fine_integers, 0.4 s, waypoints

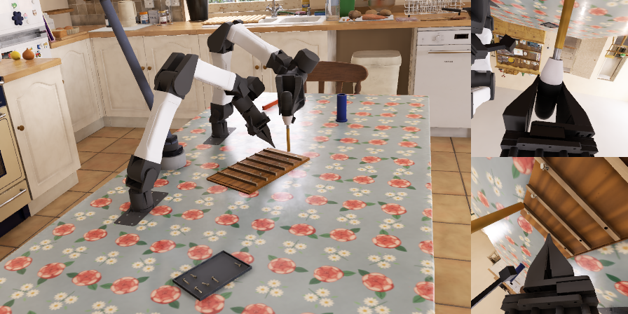R 335 100 815, 48 22 -85, -77 -36 -53, 0. L 397 57 944, 0 -99 -16, 100 -1 1, 36. Camera 767 -1321 1389, -34 86 -38, 94 34 -7
33546,9981,81453,-22291,14274,-4110,0,39659,5726,94396,13381,13189,-11239,3622

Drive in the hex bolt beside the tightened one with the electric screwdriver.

32918,8602,79356,-22522,14534,-4013,0,39599,5538,94027,13429,13194,-11291,3355
